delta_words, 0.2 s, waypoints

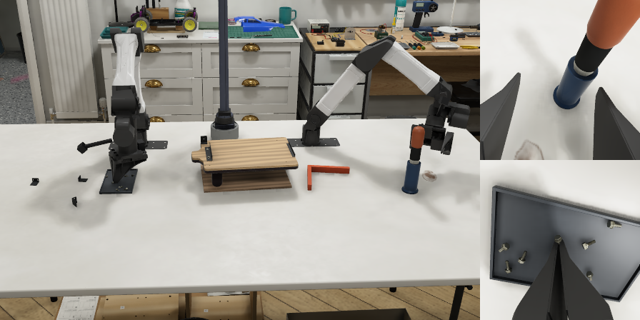R -373 820 1522, -3 100 -1, -48 -1 88, 2. L 559 712 1528, -35 47 -81, -92 -1 39, 73. Camera 835, 0 44 90, 100 0 0

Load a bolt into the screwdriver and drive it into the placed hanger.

R right 0 tipaway 0 close 2 L left 2 near 2 tipaway 0
